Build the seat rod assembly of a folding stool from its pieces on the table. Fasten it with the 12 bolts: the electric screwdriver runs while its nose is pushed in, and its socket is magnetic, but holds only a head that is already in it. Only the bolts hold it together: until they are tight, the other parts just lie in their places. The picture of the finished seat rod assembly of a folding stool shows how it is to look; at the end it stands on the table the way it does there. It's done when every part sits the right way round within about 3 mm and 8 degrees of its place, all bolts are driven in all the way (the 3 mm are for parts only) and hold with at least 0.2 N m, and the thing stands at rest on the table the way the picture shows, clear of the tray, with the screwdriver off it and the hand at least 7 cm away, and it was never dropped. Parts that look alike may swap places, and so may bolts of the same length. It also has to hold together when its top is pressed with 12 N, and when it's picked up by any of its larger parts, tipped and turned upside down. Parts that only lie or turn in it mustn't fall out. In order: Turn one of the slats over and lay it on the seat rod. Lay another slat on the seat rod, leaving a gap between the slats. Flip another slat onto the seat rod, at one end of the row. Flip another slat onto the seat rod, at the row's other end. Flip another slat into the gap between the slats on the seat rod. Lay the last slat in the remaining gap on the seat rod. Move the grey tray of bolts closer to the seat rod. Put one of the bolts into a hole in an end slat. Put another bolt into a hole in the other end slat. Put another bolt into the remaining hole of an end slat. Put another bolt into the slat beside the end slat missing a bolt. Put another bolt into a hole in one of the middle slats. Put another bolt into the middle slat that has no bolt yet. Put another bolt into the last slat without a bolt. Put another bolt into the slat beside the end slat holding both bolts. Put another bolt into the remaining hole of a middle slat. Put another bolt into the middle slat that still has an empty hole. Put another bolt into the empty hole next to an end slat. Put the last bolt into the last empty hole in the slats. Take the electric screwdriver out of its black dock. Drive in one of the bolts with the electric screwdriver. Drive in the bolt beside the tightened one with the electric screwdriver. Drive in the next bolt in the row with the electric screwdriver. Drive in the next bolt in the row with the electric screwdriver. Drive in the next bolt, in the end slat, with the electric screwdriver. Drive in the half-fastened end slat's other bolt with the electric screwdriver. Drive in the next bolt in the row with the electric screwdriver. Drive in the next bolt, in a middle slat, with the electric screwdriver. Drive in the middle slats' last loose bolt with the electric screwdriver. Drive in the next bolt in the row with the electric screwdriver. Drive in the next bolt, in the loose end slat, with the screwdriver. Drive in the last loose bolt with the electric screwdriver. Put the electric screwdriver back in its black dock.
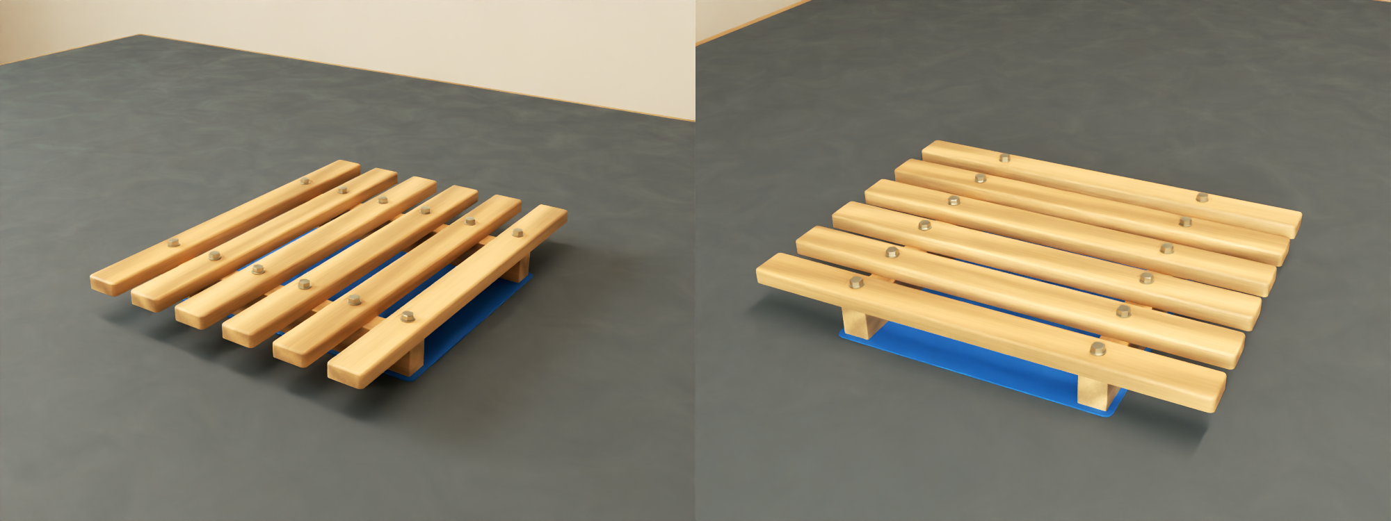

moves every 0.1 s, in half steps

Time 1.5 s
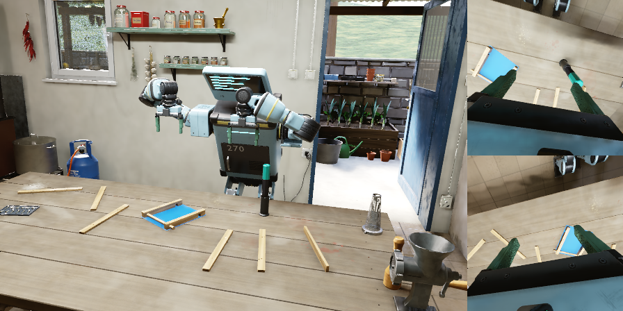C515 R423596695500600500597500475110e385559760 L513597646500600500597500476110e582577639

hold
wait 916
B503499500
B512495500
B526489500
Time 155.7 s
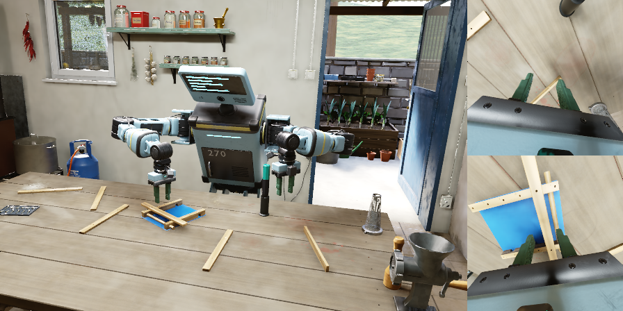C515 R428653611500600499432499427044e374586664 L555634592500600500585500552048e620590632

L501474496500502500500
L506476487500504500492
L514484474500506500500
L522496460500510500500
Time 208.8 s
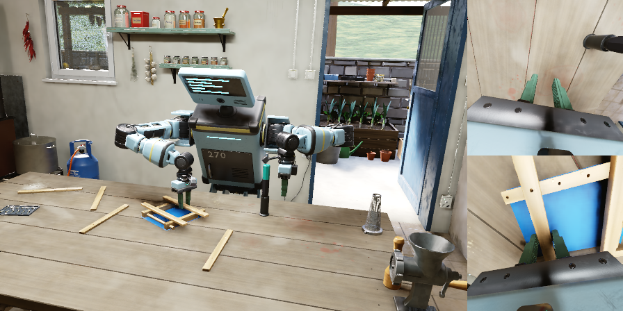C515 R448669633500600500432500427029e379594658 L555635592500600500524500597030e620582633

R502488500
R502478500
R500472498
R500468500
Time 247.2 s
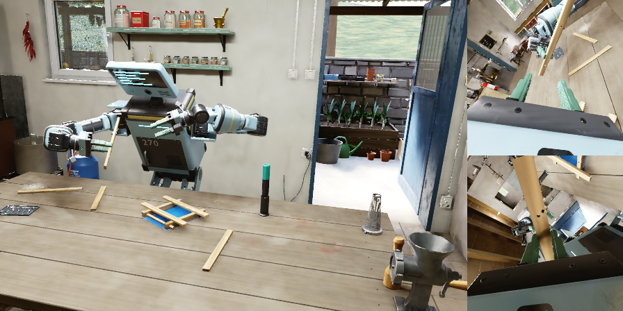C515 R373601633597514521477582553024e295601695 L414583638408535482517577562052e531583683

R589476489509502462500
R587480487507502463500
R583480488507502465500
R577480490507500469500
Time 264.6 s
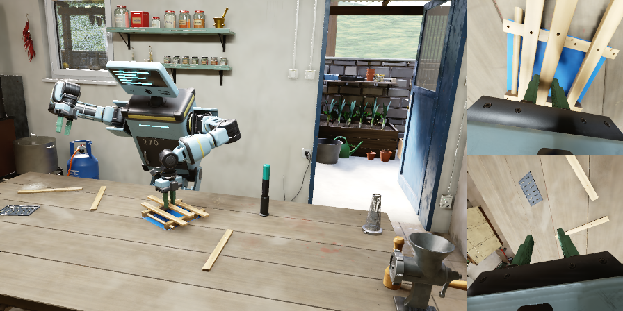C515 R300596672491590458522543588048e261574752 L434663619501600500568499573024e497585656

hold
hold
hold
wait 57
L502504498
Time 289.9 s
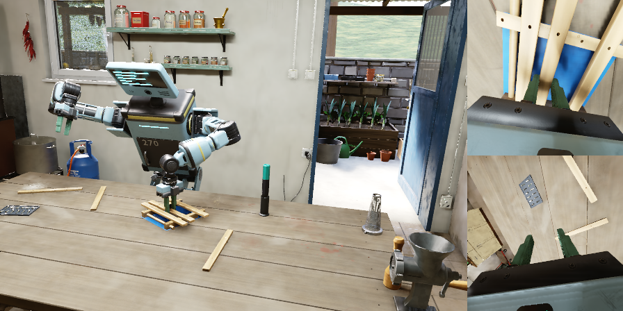C515 R300596672490591459522543588048e261574752 L435669618501600500568500573024e497587655

L500502502500500500515
L500502502500500500505
hold
L498500498
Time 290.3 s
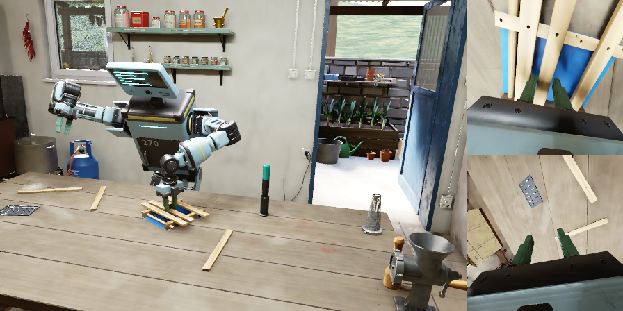C515 R300596672490591459522543588048e261574752 L435669618501600500568500573029e497587656

hold
hold
L500498500
L500492500
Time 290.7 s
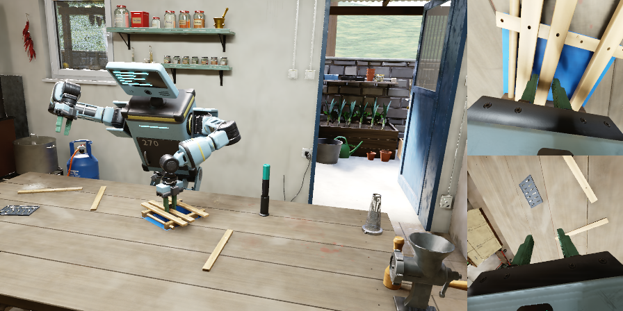C515 R300596672490591459522542588048e261574752 L435668618501600500568500573029e497587656

L500486500
L500478500
L500470500
L500464500
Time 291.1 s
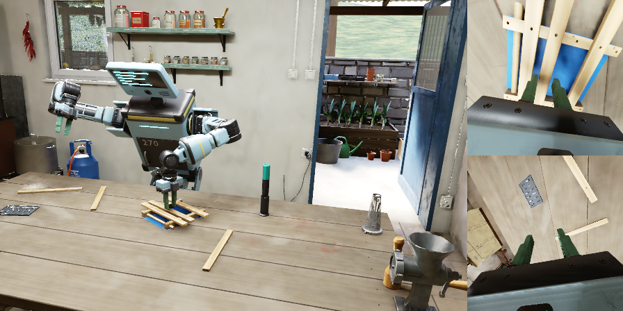C515 R300596672490591459522542588048e261574752 L435663618501600499568500573029e498585656

L500462498500500500515
L500462500
L500464500
L500472500
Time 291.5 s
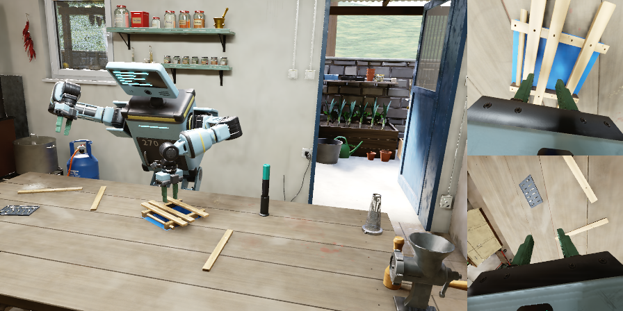C515 R300596672490591459522542588048e261574752 L435655618501600499568500573044e499581657

L500482500
hold
hold
hold
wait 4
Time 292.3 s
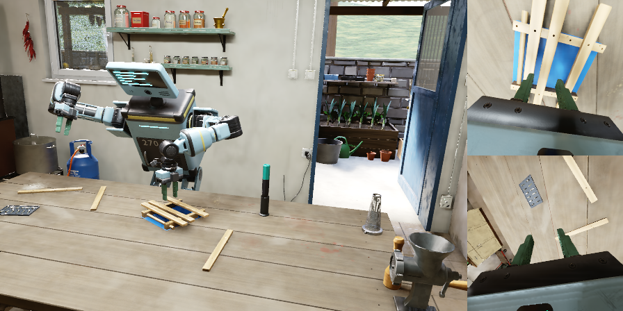C515 R300596672490591459522542588048e261574752 L435653618501600500568500573044e499580657

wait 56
L500500500500500500486
L500504500
L500510500
L500522500e493502497
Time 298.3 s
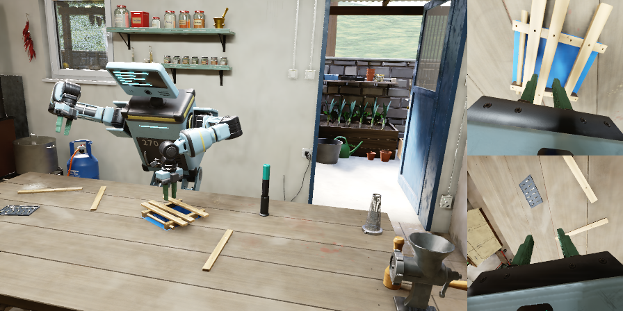C515 R300596672490591459522542588048e261574752 L435654618501600500568500573030e499581657

L500530500
L500534500
L500536500
L500530498
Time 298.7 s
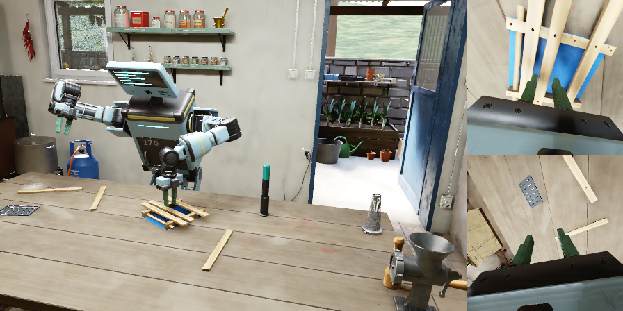C515 R300596672490591459522542588048e261574752 L435661618501600500568500573030e498583656

L502526500
L500522500
L500520500
L500516500
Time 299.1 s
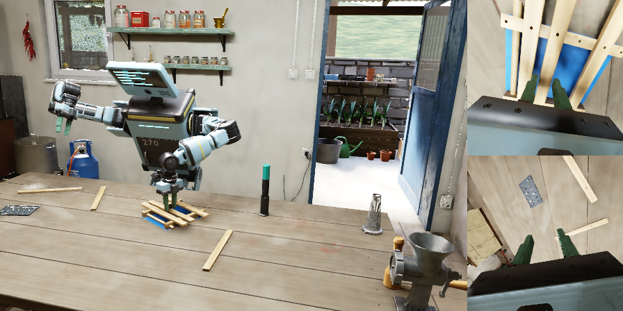C515 R300596672490591459522542588048e261574752 L435667617501600500568500573030e497586656

L500512502
L498508502
hold
hold
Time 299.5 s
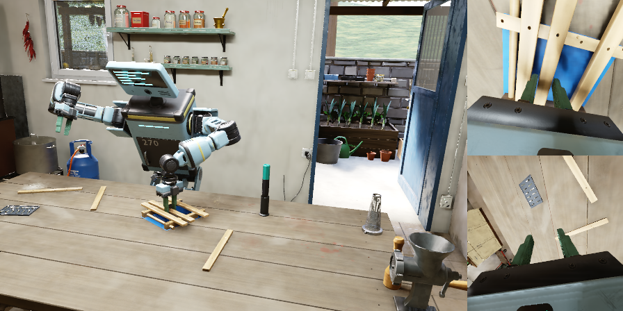C515 R300596672490591459522542588048e261574752 L435669618501600500568500573030e497587656

L500500500500500498470
hold
L500500500500500500500
hold
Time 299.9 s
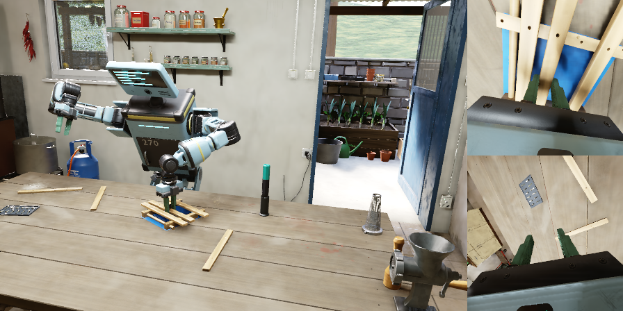C515 R300596672490591459522542588048e261574752 L435669618501600500568500573024e496587655

hold
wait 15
L500496500
L500492500
L500484500
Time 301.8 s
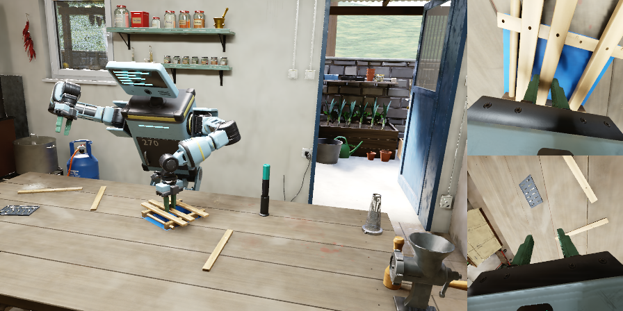C515 R300596672490591459522542588048e261574752 L435667618501600499568500573024e497586656

L500478500
L505470503
L510466511
L519468521
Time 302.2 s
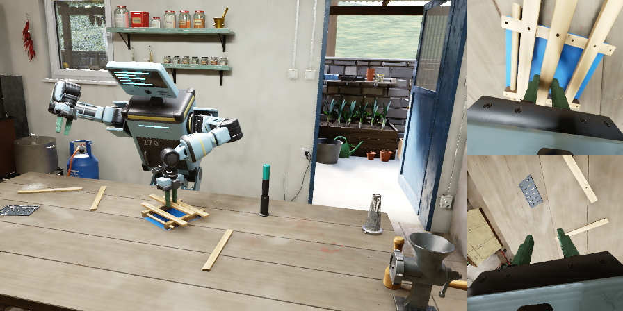C515 R299596672490591459522542588048e261574752 L437661619501600499568500573024e499584657

L529472534
L543480544e551484531
Re500500498 L554488553
L555498557502500502500
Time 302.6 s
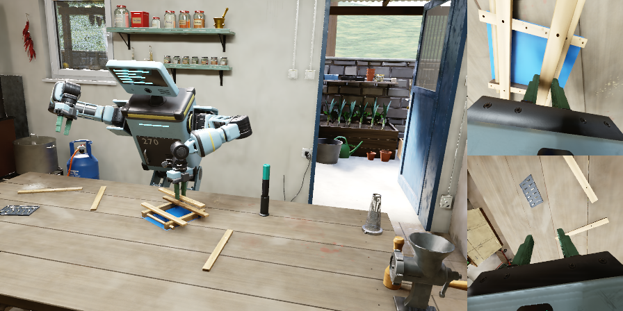C515 R300597672490591459522542588048e261573752 L447657630501600499568500573024e510581663

L551508555e557506540
L539508543
L529520534
L519524521
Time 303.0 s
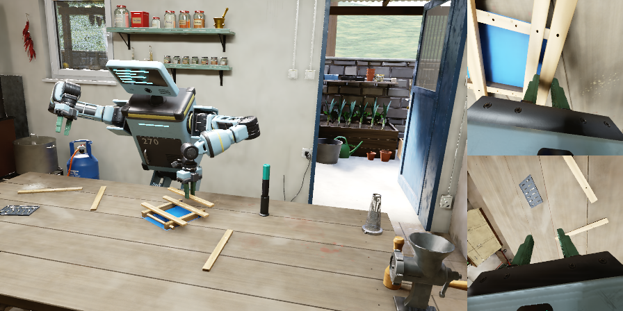C515 R300596672490591459522542588048e261574752 L455660639500600500568500573024e520583671

L509518509
L503514504
L500510502
L500506500
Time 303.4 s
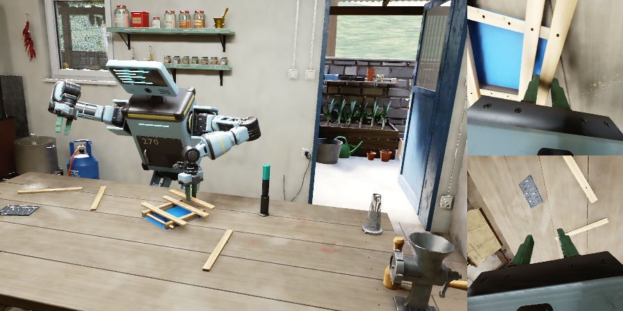C515 R299596672490591459522542588048e261574752 L455663640500600500568500573024e521584672

hold
hold
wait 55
L500504500
L500510500
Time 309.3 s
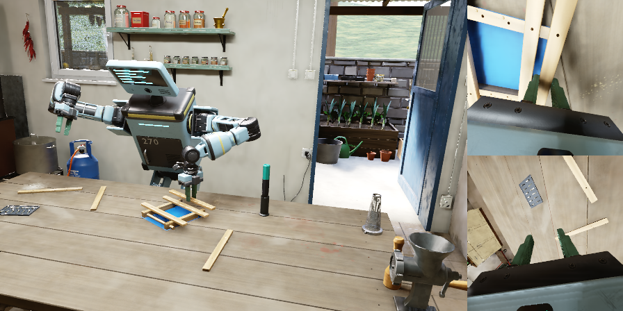C515 R300596672490591459522542588048e261574752 L455664639500600500568500573024e521585672

L500518500
L498522502
L498520502
L500514500
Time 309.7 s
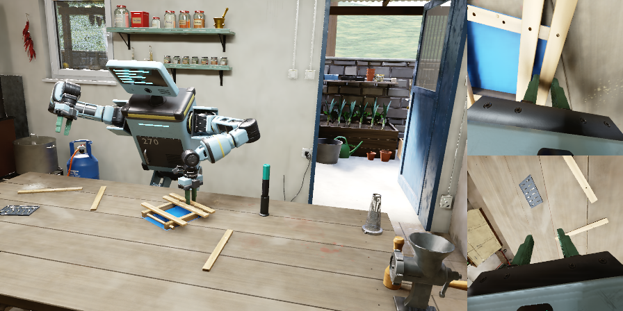C515 R300596672490591459522542588048e261574752 L455668640500600500568500573024e521586671

L500510500
L500508500
L500510500
L500512500
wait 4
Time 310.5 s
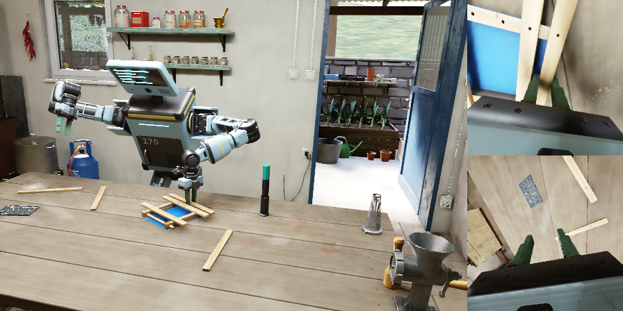C515 R300596672490590459522543588048e261574752 L455669640500600500568500573024e521587671

hold
hold
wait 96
L500506500
L500502500
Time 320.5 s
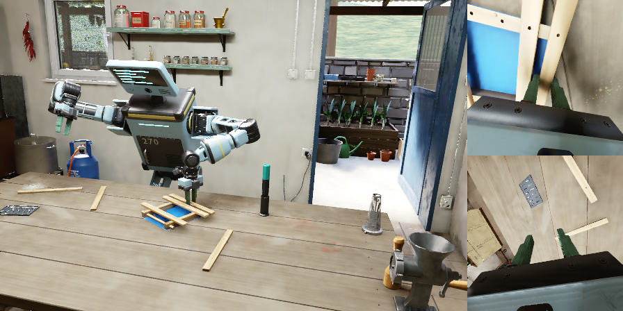C515 R300596672490591459522542588048e261574752 L455669640501600499569500573024e520587671

L500498500
L500496500
hold
L502500502500498500500
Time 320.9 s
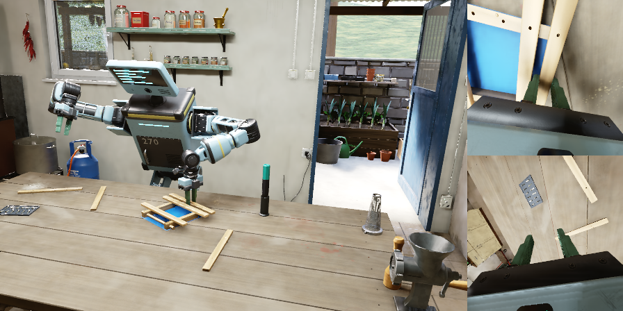C515 R299596672490591459522542588048e261574752 L455668640500600500568500573024e521587671

L502504502
L500508502
L500508500
L500510500
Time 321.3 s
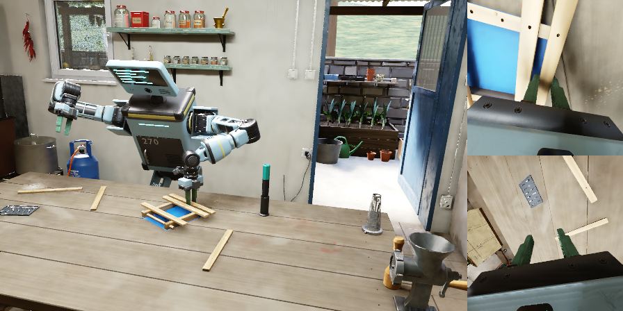C515 R300596672490590459522543588048e261574752 L456669640500600499568500574024e521587671

hold
hold
L500510500
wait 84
L500508500
L500504500502500500515
L500502500502500500505
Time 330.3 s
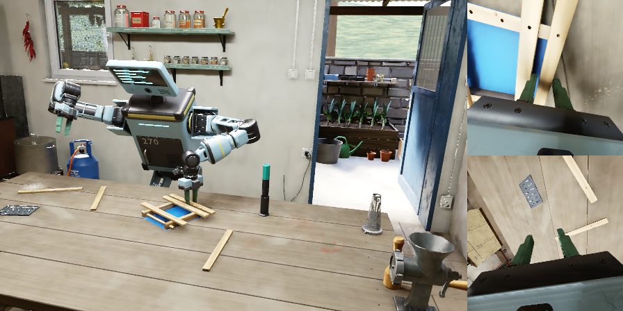C515 R300596672490591459522542588048e261574752 L456669640501600500568499574037e521587671

L500500500
L500496500
L500492500
L500484500
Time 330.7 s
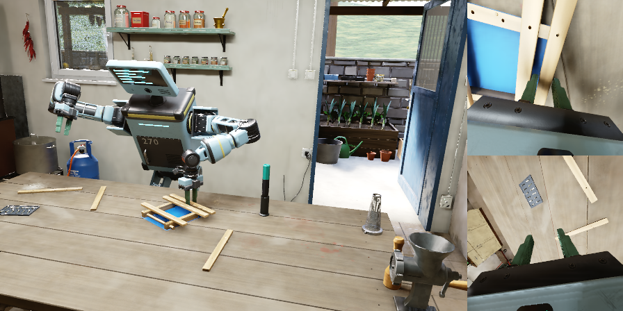C515 R299596672490591459522542588048e261574752 L456668640500600500568499574029e521587671

L500474500
L498468500
L498466500500500500515
L500464500e505482505
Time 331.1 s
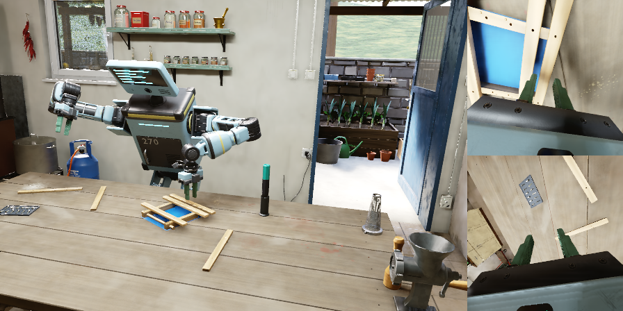C515 R300596672490591459522542588048e261574752 L455661640500600500568500574040e522585672

L500462500
L500466500
L500476502
L500486500
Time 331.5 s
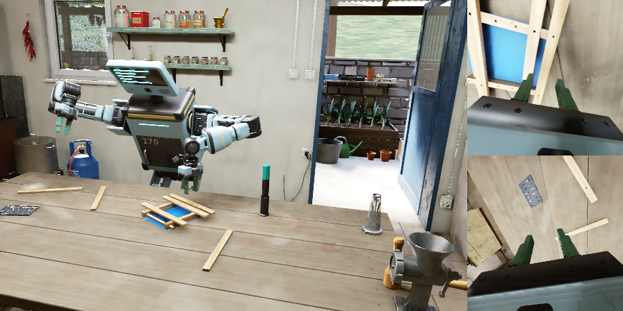C515 R300596672490591459522542588048e261573752 L455654640500600500568500574044e523582673

L500494500
hold
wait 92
R500496500
R500492500
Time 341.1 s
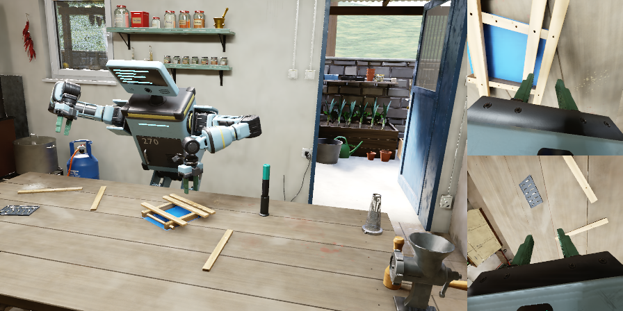C515 R299596672490591459522542588048e261573752 L455654640500600500568500574044e523582673

R500484500
R500478498
R498480500
R494486503502498502496
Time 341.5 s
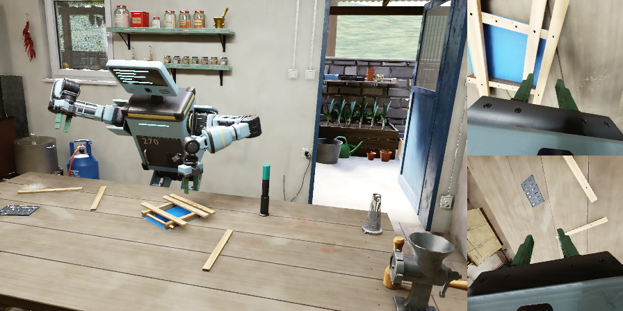C515 R299592672490591459522542588048e262572752 L455654640500600500568500574044e523582673

R489502506506494501500
R483518509508492499500
R473540512510490499500
R470558513512488500500
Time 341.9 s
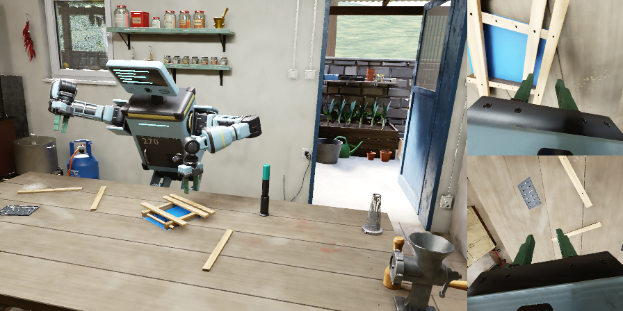C515 R296596674492593464517537591044e261574754 L455654640500600500568500574044e523582673

R466574515514486502500
R464582517514484500500
R466584519514482500500
R468584517514484500500
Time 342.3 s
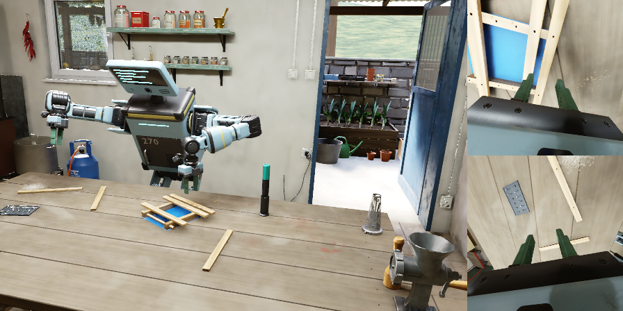C515 R288613678496596474505527596044e259582760 L455654640500600500568500574044e523582673

R468584515514484500500
R468584517516484500500
R468584517516484502500
R468584517514484502500
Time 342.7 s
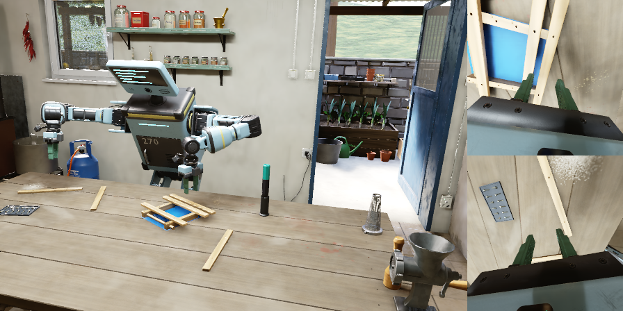C515 R281632681498599485493515599044e259586763 L455654640500600500568500574044e523582673

R468584517514484500500
R468584517514484500500
R472576514512486500500e499506494
R477564509510488501500
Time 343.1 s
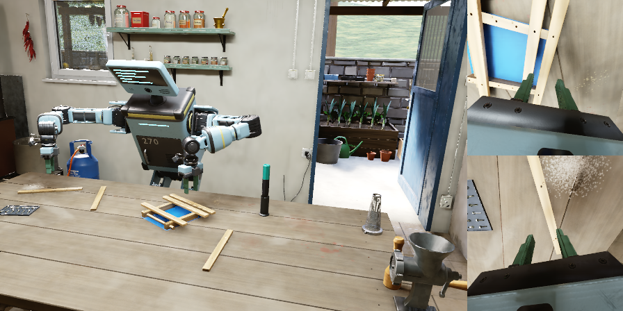C515 R274651685500600496481504598044e259589763 L455653640500600500568500574044e523581673

R483548507506492501500
R489538508506494501500
R495522505
R498512502
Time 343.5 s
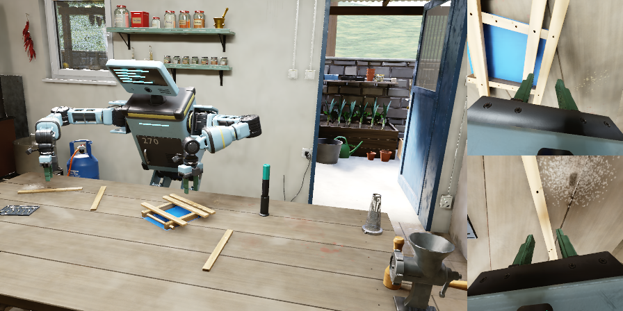C515 R271659686499600500476500597044e259590761 L455654640500600500568500574044e523581673

hold
hold
hold
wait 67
R500500500500500500492
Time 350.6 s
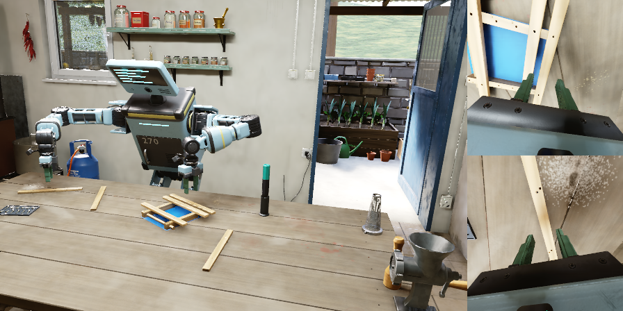C515 R271660687499600500476500597044e259591761 L455654640500600500568500574044e523581673

R498504498
R494510499
R488518498
R481526497
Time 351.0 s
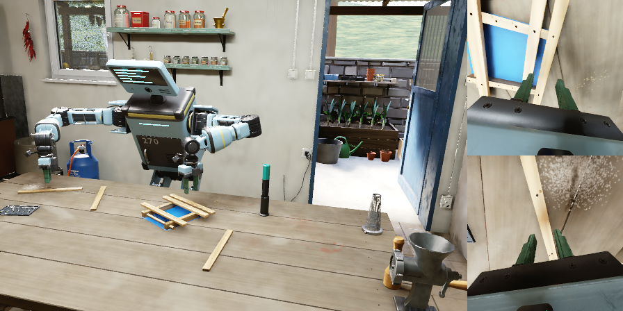C515 R269663686499600500476500597036e259591761 L455654640500600500568500574044e523581673

R477534493
R473538494
R475536494
R479532495
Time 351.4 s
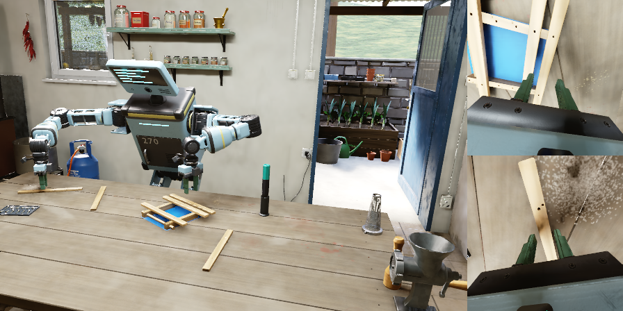C515 R264671685499600500476500597036e259593758 L455654640500600500568500574044e523581673

R487526496
R496522499
R500516498
R500508498e499494494
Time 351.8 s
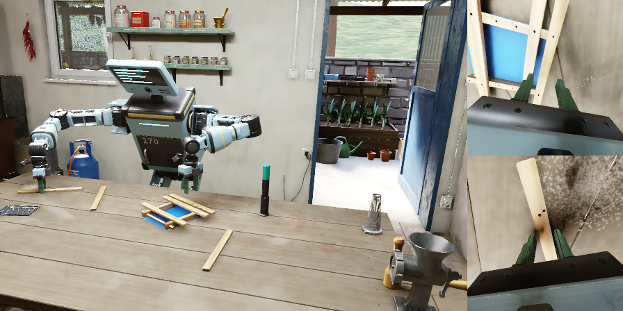C515 R263675684499600500476500597036e259594757 L455654640500600500568500574044e523581673

R500504500
R500500500
hold
R500500500500500500464
hold
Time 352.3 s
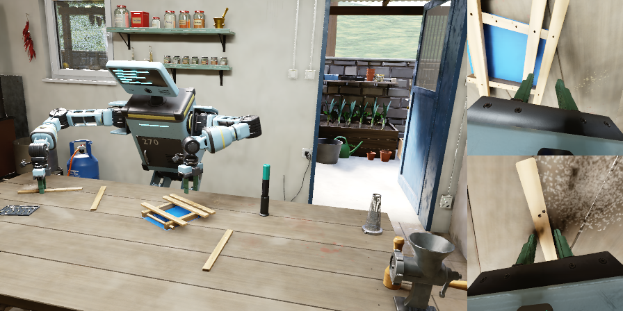C515 R263675684499600500476500597036e259593756 L455653640500600500568500574044e523582673

R500500500
hold
hold
hold
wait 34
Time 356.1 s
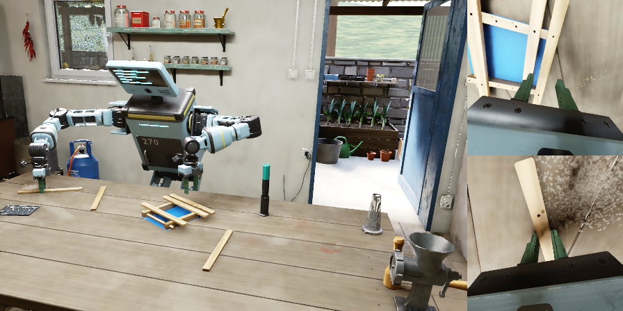C515 R263675684499600500476500597024e259593756 L455654640500600500568500574044e523582673

R500496500 L496496501501500504500
R500492500 L488492504501500508508
R500484502 L479486507504500512500e500492502
R502478502 L469480509507498517500
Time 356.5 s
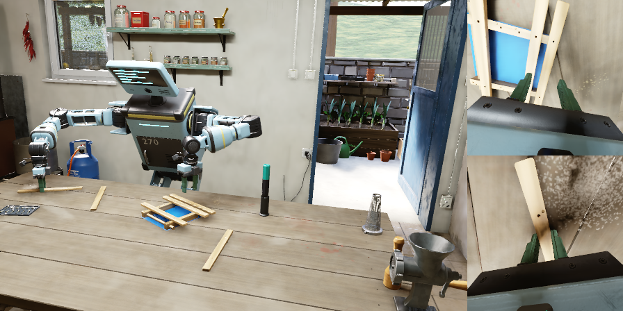C515 R263673685499600500476500597024e259592757 L453652641495600502567502574052e523582674

R508470499499500496500 L457474510507498523500
R516464498499500492500 L447470514510498529500
R525458494498500488500 L442464517511498533500
R535456491497500482500 L440464519511498533500
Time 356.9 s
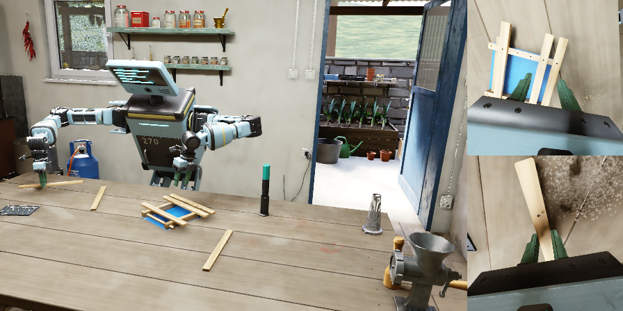C515 R266666684504600499476502597024e259591759 L442645644474596508565511575052e524582674

R547454489496502476500 L436462520511498533500
R559456487496502470500 L436460520511496535500e500500500
R567456488495502466500 L438462519511496535500
R573456489495502464500 L438464519511498535500
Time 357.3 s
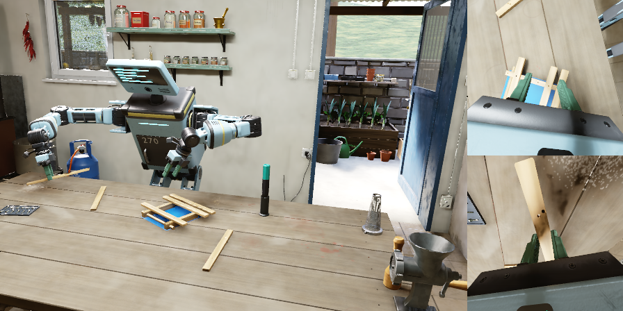C515 R278655681525597495479510597024e259589759 L428636648451586515559520578052e524582674

R575458487495502464500 L438464519511498535500
R576458483495504464500 L438462517511498535500
R578458482492504463500 L438462517511498535500
R576458483492502463500 L438460517511496535500
